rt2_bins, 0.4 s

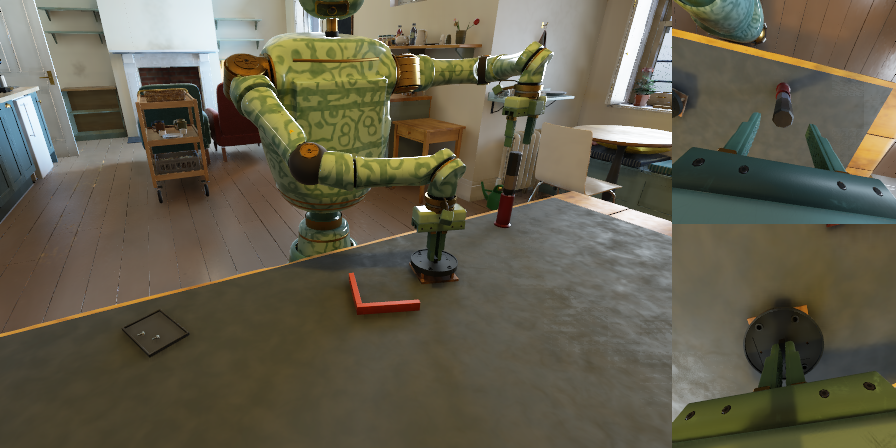R 478 64 809, 1 0 -100, -33 -94 0, 7. L 361 441 1019, 0 0 -100, 2 100 0, 64. Base. Camera 1074 -507 1252, -81 42 -41, 46 89 -1

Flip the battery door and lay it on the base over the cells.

0 128 128 128 128 128 128 200 128 128 128 128 128 128 107 128 128 128
